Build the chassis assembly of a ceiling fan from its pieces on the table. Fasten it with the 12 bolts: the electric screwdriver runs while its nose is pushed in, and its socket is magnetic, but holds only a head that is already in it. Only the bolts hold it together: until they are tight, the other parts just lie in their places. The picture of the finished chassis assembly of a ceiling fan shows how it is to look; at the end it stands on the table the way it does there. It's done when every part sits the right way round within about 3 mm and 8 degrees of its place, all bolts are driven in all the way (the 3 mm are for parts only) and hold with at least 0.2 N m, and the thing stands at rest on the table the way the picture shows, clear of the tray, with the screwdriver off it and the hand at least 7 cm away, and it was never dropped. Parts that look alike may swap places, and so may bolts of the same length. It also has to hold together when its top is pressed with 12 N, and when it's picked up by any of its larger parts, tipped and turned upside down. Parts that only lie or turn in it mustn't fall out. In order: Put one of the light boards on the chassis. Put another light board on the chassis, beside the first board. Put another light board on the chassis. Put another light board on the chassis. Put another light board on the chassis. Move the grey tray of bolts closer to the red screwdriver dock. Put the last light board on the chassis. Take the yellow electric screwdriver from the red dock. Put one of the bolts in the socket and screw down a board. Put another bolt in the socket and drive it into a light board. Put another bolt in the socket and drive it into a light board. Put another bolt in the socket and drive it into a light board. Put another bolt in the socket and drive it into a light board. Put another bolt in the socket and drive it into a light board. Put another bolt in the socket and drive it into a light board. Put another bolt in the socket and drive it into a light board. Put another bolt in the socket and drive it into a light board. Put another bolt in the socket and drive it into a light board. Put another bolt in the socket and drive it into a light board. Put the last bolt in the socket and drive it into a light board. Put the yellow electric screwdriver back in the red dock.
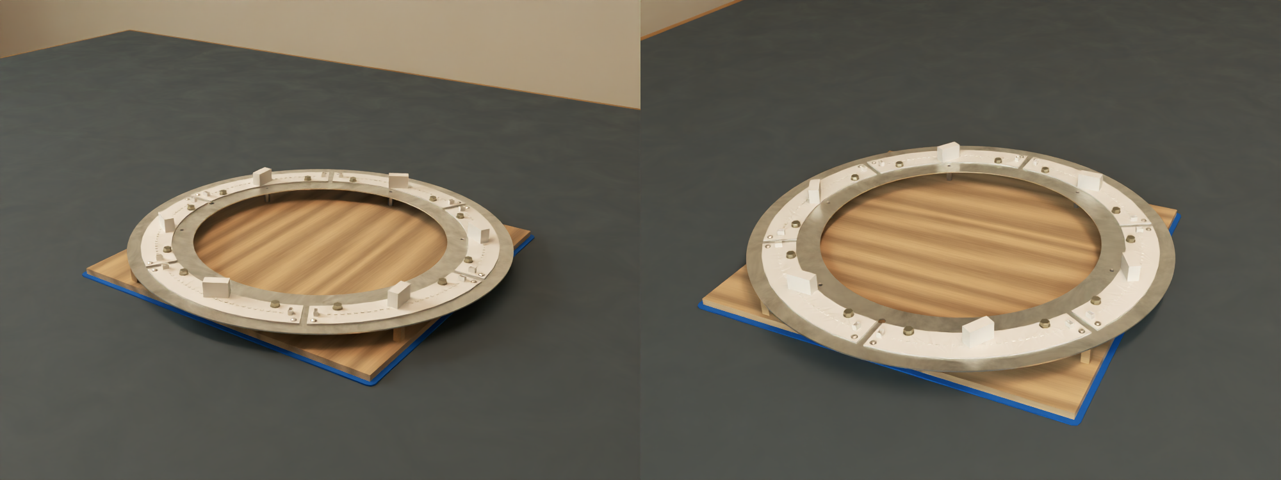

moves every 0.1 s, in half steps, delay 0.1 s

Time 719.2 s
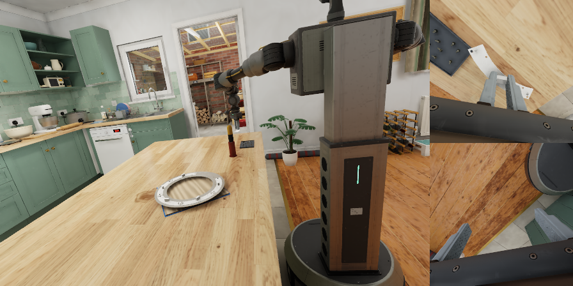C516 R715576580500600500430500429110e767482554 L524588628499600500464500593017e508499577

R471498521500492500500 L459500468500492498500 B500500555
R473500517500492500500 L465500469500494500500 B500500561
R475500513500494500500 L473498473500494500500 B500500565
R478500511500496500500 L477498473500494500500 B500500572
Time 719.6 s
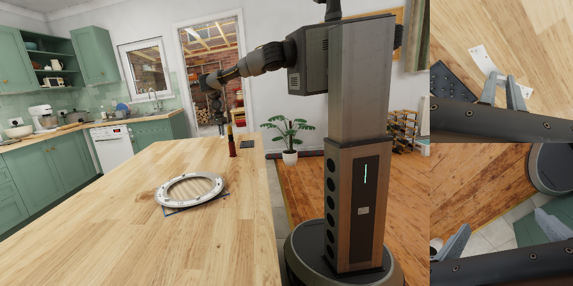C516 R690576597500600500448500415110e747482580 L493589600500600500444500583017e488499549

R480500509500496500500 L481500473500496500500 B500500575
R482498507502496500500 L483500475500496500500 B500500579
R486498503502496500500 L489500482500496500500 B500500579
R490500502500496500500 L493498484 B500500582
